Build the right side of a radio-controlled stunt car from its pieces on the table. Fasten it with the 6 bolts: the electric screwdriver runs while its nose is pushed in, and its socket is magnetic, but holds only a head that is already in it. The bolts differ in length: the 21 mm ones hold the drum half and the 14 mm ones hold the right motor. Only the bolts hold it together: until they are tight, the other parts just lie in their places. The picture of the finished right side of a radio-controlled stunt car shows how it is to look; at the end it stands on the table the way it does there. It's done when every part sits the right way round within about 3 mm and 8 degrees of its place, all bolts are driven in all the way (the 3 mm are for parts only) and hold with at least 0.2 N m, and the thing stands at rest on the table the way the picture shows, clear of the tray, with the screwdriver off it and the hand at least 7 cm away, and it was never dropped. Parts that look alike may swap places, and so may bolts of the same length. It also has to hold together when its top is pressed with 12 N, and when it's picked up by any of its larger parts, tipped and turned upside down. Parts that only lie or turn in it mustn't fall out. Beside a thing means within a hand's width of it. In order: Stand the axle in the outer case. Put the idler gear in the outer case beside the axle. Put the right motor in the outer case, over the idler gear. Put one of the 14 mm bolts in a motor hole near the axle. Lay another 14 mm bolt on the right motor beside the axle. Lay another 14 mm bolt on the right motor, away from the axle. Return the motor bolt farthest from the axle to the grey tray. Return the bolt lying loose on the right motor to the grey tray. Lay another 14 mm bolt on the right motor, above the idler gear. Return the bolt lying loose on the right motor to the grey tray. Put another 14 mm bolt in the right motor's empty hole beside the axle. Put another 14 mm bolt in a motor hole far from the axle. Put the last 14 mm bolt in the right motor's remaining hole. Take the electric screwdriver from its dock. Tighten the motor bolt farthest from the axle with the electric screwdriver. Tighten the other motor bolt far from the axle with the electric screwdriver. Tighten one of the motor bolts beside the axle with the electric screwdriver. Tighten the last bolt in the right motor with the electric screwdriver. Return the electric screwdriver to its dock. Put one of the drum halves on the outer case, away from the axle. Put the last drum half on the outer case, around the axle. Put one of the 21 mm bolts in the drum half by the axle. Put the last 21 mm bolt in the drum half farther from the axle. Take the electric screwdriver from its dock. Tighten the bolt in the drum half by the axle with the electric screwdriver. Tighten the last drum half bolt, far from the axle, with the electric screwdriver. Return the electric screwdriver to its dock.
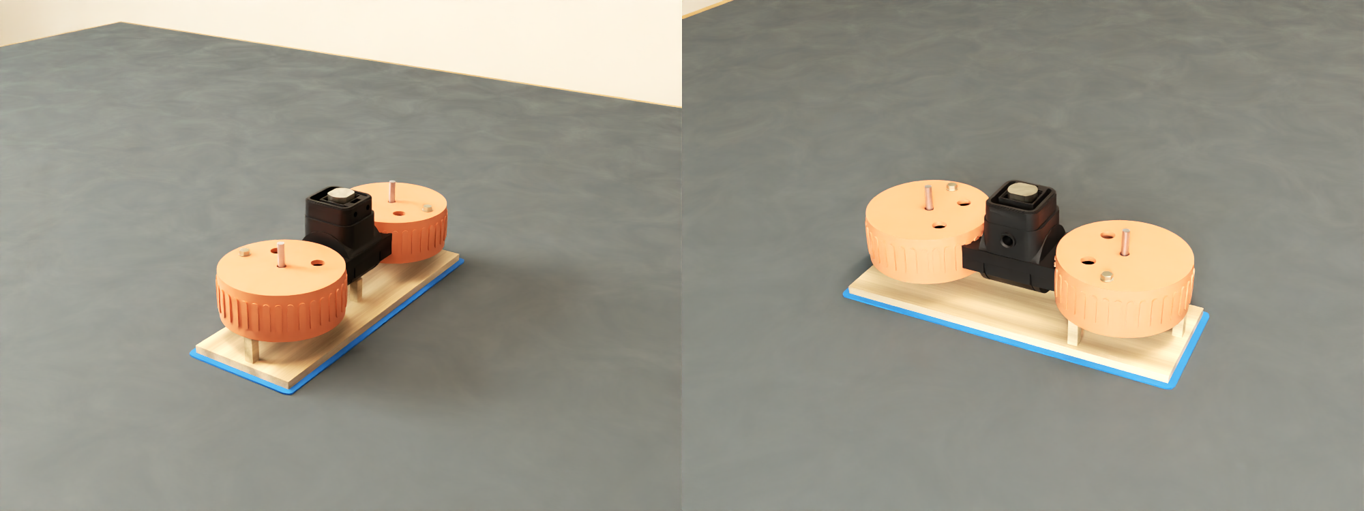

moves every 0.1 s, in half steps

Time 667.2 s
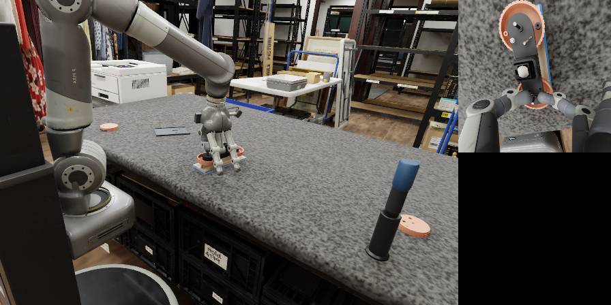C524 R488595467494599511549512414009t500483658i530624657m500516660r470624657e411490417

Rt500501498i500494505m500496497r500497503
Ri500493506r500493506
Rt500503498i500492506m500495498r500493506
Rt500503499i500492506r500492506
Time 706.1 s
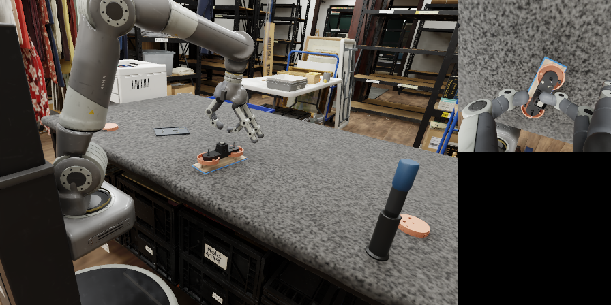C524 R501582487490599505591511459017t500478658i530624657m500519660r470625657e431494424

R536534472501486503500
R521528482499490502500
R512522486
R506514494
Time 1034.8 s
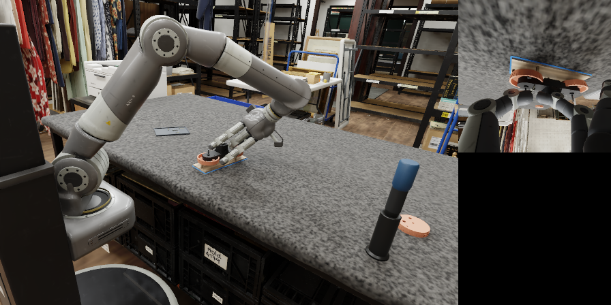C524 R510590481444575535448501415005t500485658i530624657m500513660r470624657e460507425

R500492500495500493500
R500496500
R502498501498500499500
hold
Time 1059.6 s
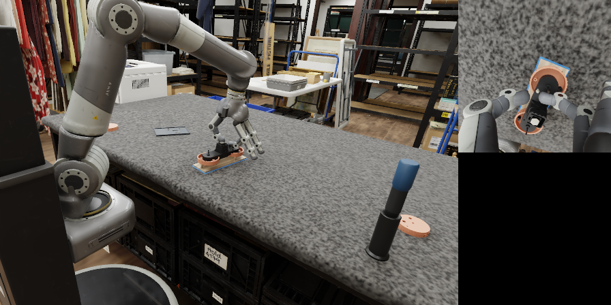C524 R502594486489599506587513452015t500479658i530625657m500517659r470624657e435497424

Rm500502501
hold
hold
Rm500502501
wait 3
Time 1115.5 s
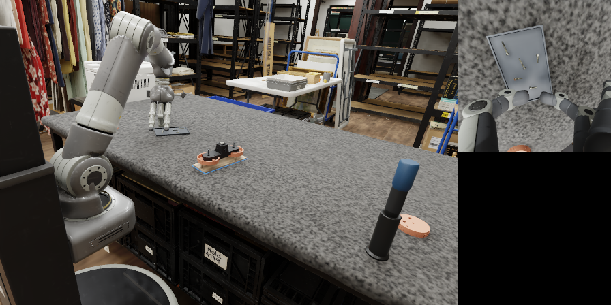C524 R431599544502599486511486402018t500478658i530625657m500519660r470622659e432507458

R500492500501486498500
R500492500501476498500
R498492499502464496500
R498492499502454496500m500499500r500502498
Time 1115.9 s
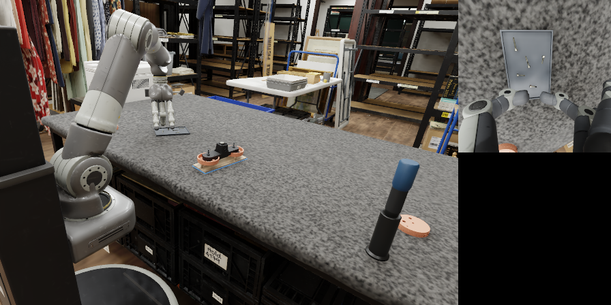C524 R431597544506599488532486406018t500478658i530625657m500519660r470622659e431506457

R497494501502446496500t500502499i500498502m500496498r500501499e500492488
R499498502503440495500t500504498i500493506m500494497r500497502
R499500502505438496500t500501500i500501500m500500501r500504496
R497500501505438496500t500499500i500502498m500501501r500505496
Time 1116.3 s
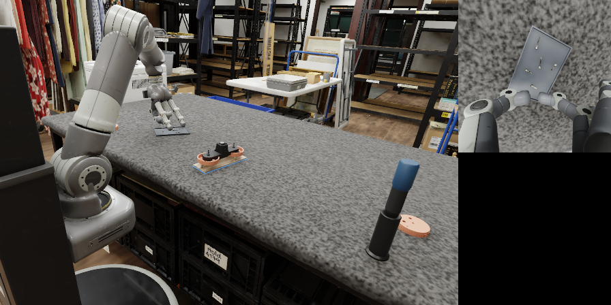C524 R431597544514599495571487430012t500480657i530622659m500516659r470619662e430504453

R500500500505438498500t500500501m500502502r500505496
R500498500505438498500r500505496e503488470
R501498498505438498500r500502498
R501500498507438499500
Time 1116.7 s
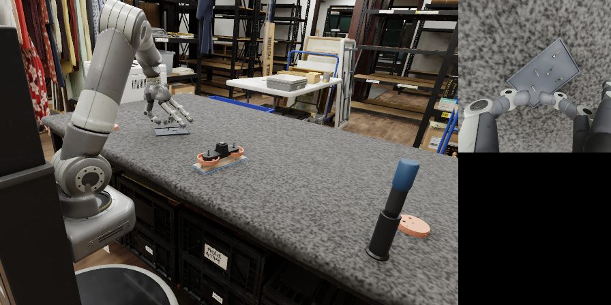C524 R431597544515599506595488471014t500480658i530624657m500517660r470623659e430501447

R500500500506438501500r500502498
R502498501506438501500r500503497
R502500501505438503500
R501498498505438503500m500499500r500502498e518498476
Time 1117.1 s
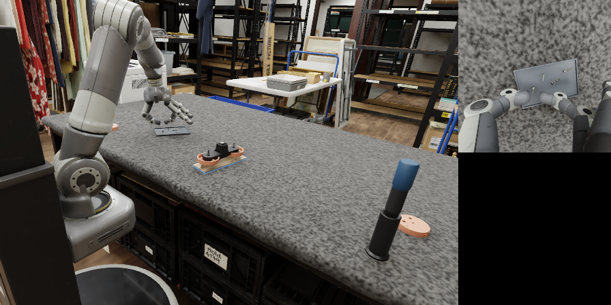C524 R431597545508598516598489519014t500480658i530624657m500517660r470622659e430499440

R503498499505438503500t500501500r500503497
R504500500505438503500
R502500501504438505500r500504496
R501500503503438506500m500499500r500503497e549516495
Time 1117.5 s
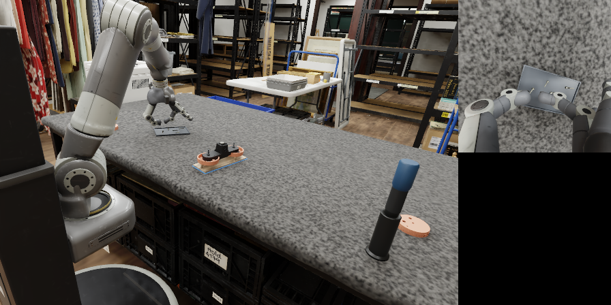C524 R432597545496598521578489562012t500481658i530624657m500517660r470622659e436500436

R503500504502438505500t500501500r500504496
R504500502502438505500
R502500501502438505500e566532509
R504500502502438505500m500499500r500503497
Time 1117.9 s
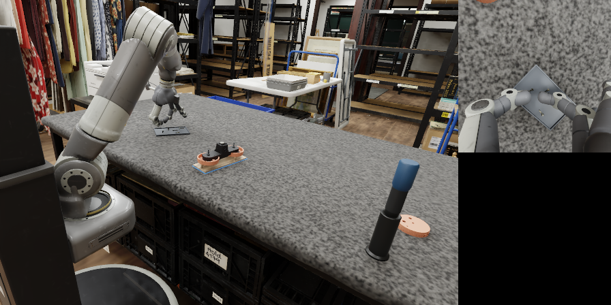C524 R432597545483597518540490591011t500482658i530624657m500516660r470622660e449505437

R503500504501438507500r500504496
R500500504499438506500
R502502505499438506500
R502502505497438505500r500503497
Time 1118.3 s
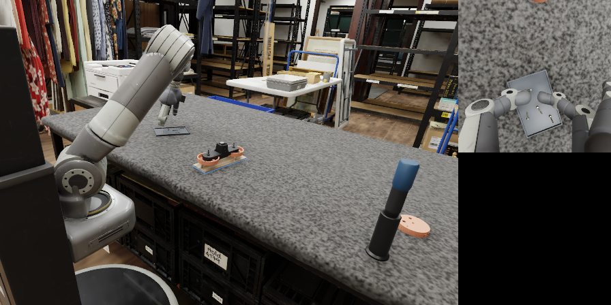C524 R432597546472596507494491599010t500482658i530624657m500515660r470621660e461514444

R503500504497438505500t500501500r500505496e529544548
R500500504497438505500
R500500504497438505500r500503497
R497500505496436503500m500499500
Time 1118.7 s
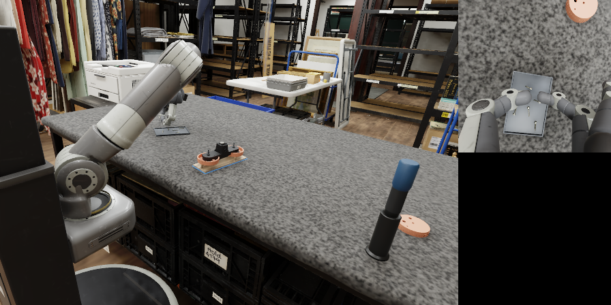C524 R432596547469594491448491585009t500483658i530624657m500515660r470625657e465523454

R497500505495436502500t500502499i500498502m500496498r500497502
R497500505495438502500t500504498i500493506m500494497r500493506
R498502504495438502500t500501500i500501500m500500501r500501499e476524555
R498502504495438502500m500501501
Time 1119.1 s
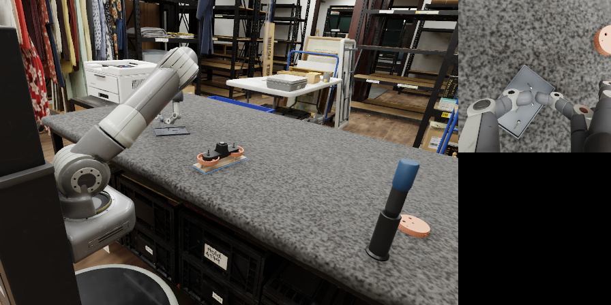C524 R432597548475593474415492552004t500485657i530622659m500512659r470622659e461529466

R499502506494438499500m500502502
R497500505494438499500
R496502503494444499500m500501500
R497506501495452497500
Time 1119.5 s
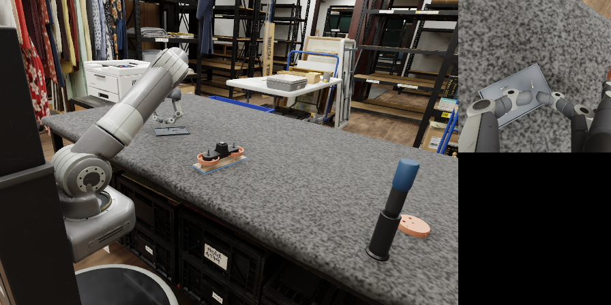C524 R432597548489592462401493510005t500484658i530624657m500513660r470624657e453530476

R497506501496462498500
R499508502498474499500
R499508502499484497500
R499506502499492497500
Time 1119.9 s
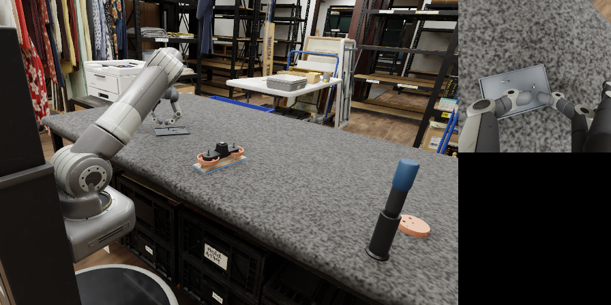C524 R431599549498591460400494492006t500484658i530624657m500513660r470624657e448530479

R500504500
hold
hold
hold
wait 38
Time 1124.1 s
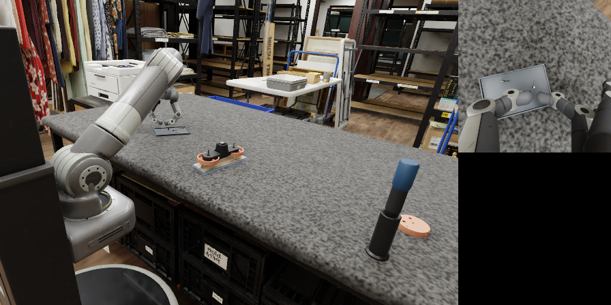C524 R432599549498591459400494492006t500484658i530624657m500513660r470624657e448530479

R499500497e510504499
R499504493
R502510488
R501514482
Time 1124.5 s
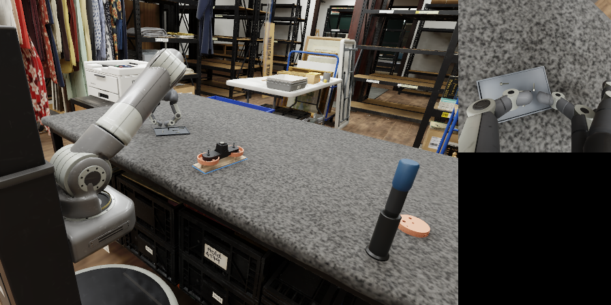C524 R432601547498591459400494492006t500484658i530624657m500513660r470624657e450531478

R501514478
R501512482
R501506489
R500502496499498502500
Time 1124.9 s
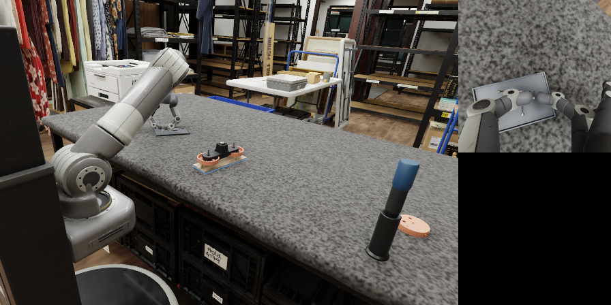C524 R432603543498591459401494492006t500484658i530624657m500513660r470624657e453530475

hold
R500500500500500500500
hold
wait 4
R500502500
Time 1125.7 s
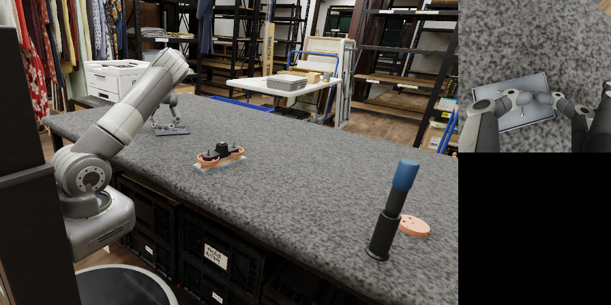C524 R432603543498591459401494491006t500484658i530624657m500513660r470624657e453530475

R500506500
R500506500
hold
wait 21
R500502500
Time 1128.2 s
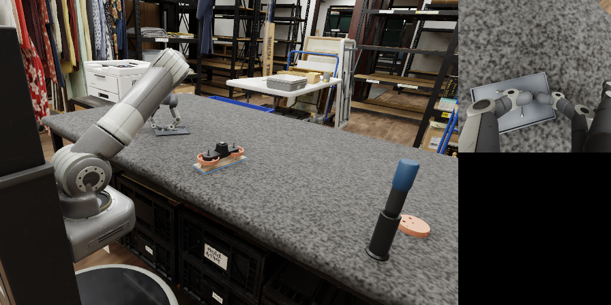C524 R432604543498591459401494491006t500484658i530624657m500513660r470624657e453530475

R500506500
R500506500
hold
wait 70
R502502501
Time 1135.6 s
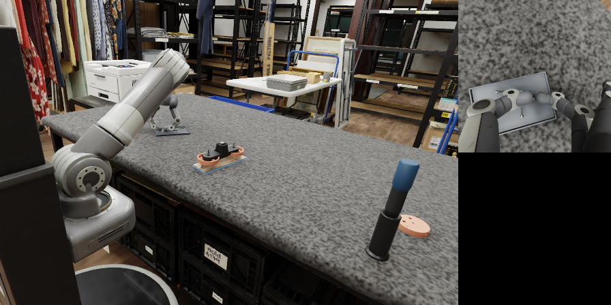C524 R432605543498591459401494491006t500484658i530624657m500513660r470624657e454530475

hold
R501500498
hold
hold
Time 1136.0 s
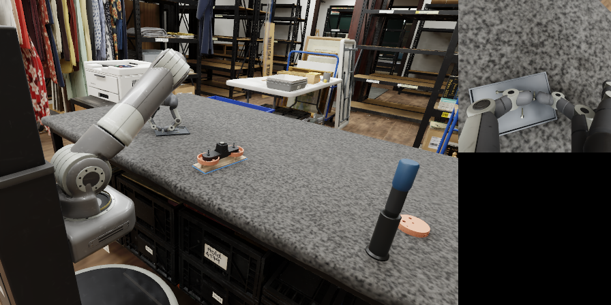C524 R432605543498591459401494491006t500484658i530624657m500513660r470624657e454530475

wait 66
R499500502
hold
hold
hold
hold
hold
hold
hold
hold
hold
hold
hold
hold
hold
hold
hold
hold
hold
hold
hold
hold
hold
hold
hold
hold
hold
hold
hold
hold
hold
hold
hold
hold
hold
hold
hold
hold
hold
hold
hold
hold
hold
hold
hold
hold
hold
hold
hold
hold
hold
hold
hold
hold
hold
hold
hold
hold
hold
hold
hold
R503498499
hold
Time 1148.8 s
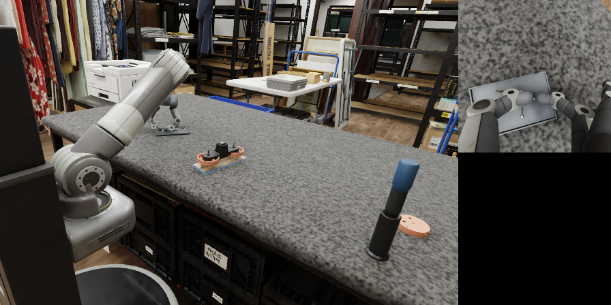C524 R432605544498591459401494491006t500484658i530624657m500513660r470624657e454530475

hold
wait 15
R498500499
hold
R498502499
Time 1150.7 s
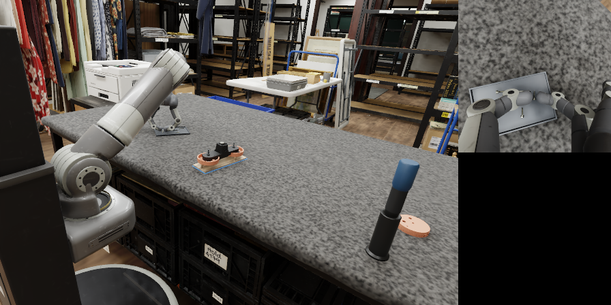C524 R432605543498591459401494491006t500484658i530624657m500513660r470624657e454530475

hold
R500500500
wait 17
R500502500
hold
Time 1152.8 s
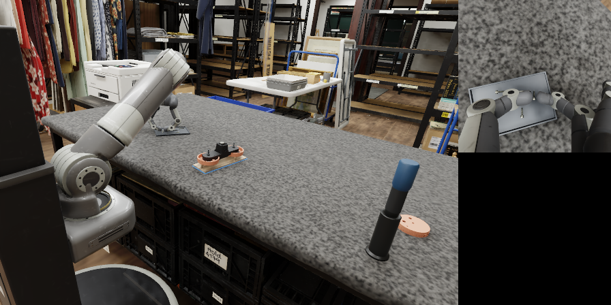C524 R432605543498591459401494491006t500484658i530624657m500513660r470624657e454531475

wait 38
R500498500
hold
R500498500
hold
hold
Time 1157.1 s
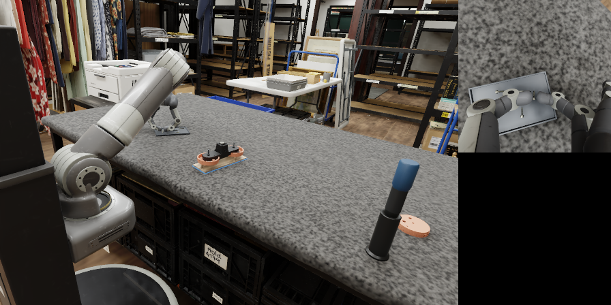C524 R432605543498591459401494491006t500484658i530624657m500513660r470624657e454530475

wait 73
R500502500
hold
R501502498
hold
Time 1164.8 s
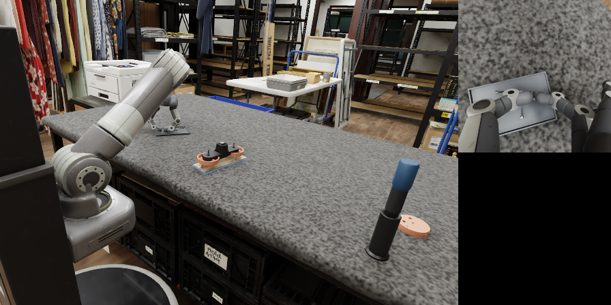C524 R432605543498591459401494491006t500484658i530624657m500513660r470624657e454531475

R500500500
hold
hold
hold
hold
hold
hold
hold
hold
hold
hold
hold
hold
hold
hold
hold
hold
hold
hold
hold
hold
hold
hold
hold
hold
hold
hold
hold
hold
hold
hold
hold
hold
hold
hold
hold
hold
hold
hold
hold
hold
hold
hold
hold
hold
hold
hold
hold
hold
hold
hold
hold
hold
hold
hold
hold
hold
hold
hold
hold
hold
hold
hold
hold
hold
hold
hold
hold
hold
hold
hold
hold
hold
hold
hold
hold
hold
hold
hold
hold
hold
hold
hold
R500498500
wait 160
R502500501
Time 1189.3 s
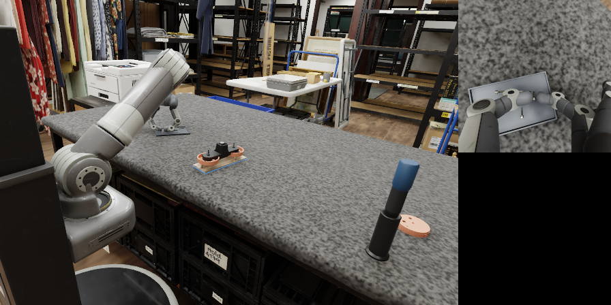C524 R432605543498591459401494491006t500484658i530624657m500513660r470624657e454530475

hold
hold
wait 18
R499500497
hold
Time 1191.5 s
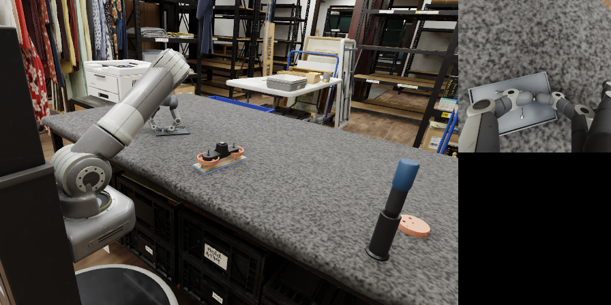C524 R432605543498591459401494491006t500484658i530624657m500513660r470624657e454530475

R500500500
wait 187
R500498500
hold
hold
hold
hold
hold
hold
hold
hold
hold
hold
hold
hold
hold
hold
hold
hold
hold
hold
hold
hold
hold
hold
hold
hold
hold
hold
hold
hold
hold
hold
hold
hold
hold
hold
hold
hold
hold
hold
hold
hold
hold
hold
hold
hold
hold
hold
hold
hold
hold
hold
hold
hold
hold
hold
hold
hold
hold
hold
hold
hold
hold
hold
R499500502
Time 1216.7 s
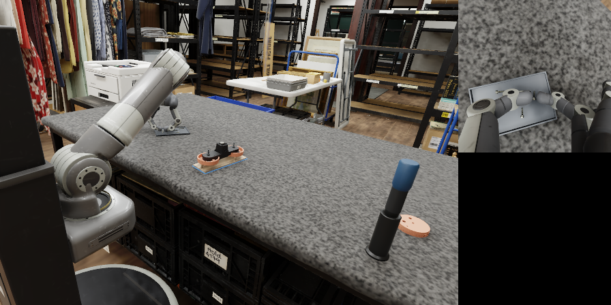C524 R432605543498591459401494491006t500484658i530624657m500513660r470624657e454530475

hold
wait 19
R501500498
hold
hold
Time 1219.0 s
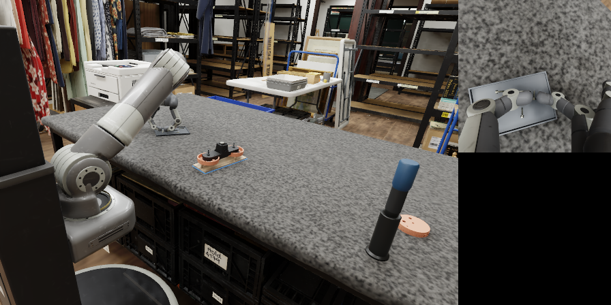C524 R432605544498591459401494491006t500484658i530624657m500513660r470624657e454530475

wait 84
Rt500502500m500499500
Rt500505500m500495500
hold
Rt500504500m500495500
Rt500499500m500499500
Rt500502499i500498502m500496498r500497502
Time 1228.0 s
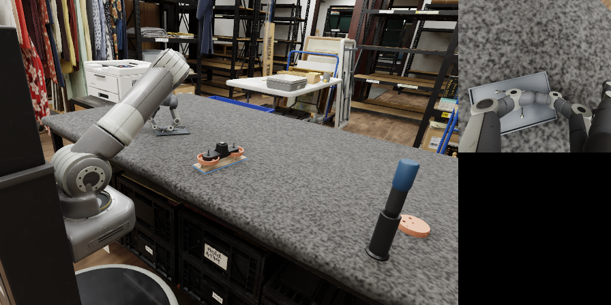C524 R432605544498591459401494491000t500488658i530624657m500509660r470624657e454530475

Rt500504497i500493506m500493496r500493506
Rr500492506
Rt500504498i500492506r500492506
Ri500492506r500492506
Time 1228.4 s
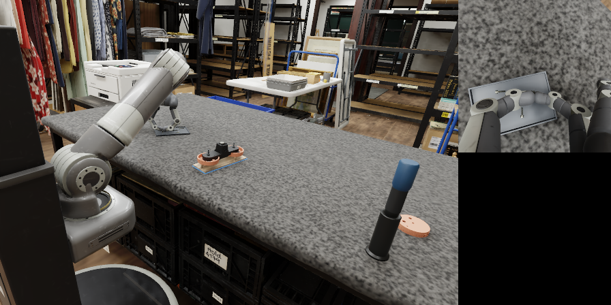C524 R432605543498591459401494491000t500489657i530617663m500508660r470617662e454530475

Rt500505498i500492506m500493496r500492505
R502500501t500507496i500492505m500488493r500492505
R501496503t500509495i500492505m500486492r500492505
R501490507i500492505m500486491r500492505
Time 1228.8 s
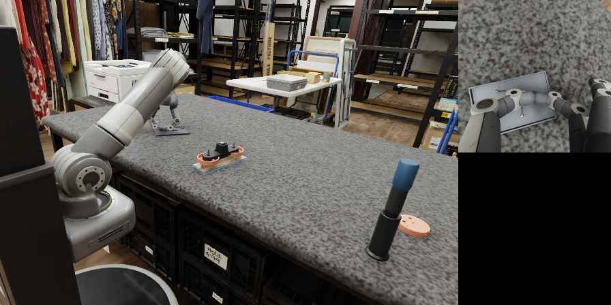C524 R432605544497591459401493491000t500489658i530607670m500508660r470612666e453530475

R498482512i500492505
R498478517i500493504m500485491r500493504
R498478517i500496502r500494504
R499484513r500495503
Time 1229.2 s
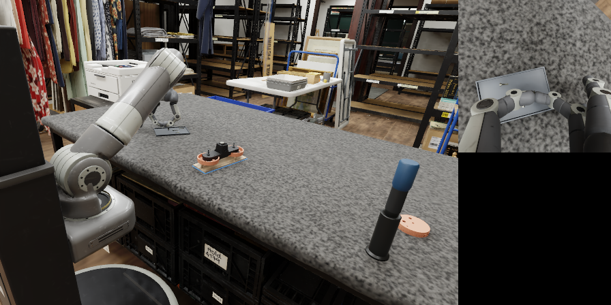C524 R432600547498591459401494491000t500489658i530599675m500508660r470604671e450530478

R500490509i500498500r500495503
Rr500494503
Ri500497501
R500500500r500495503
